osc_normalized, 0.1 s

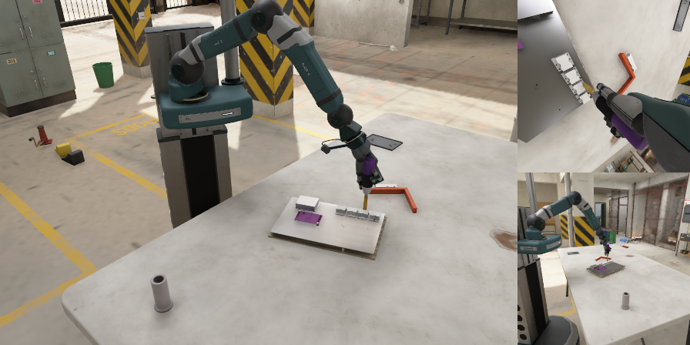R 528 472 148, 84 8 -53, -45 66 -61, 0, tips 71 93 78, 22 50 86, 5 42 73. Base. Camera 1520 -132 815, -85 21 -48, 26 96 -4

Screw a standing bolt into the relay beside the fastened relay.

[0.000, 0.000, 0.000, 0.000, 0.000, 0.000, 1.00, 0.000, 0.000, 0.000, 0.000, 0.000, 0.000, 0.000, 0.000, 0.000, 0.000, 0.000, 0.000]
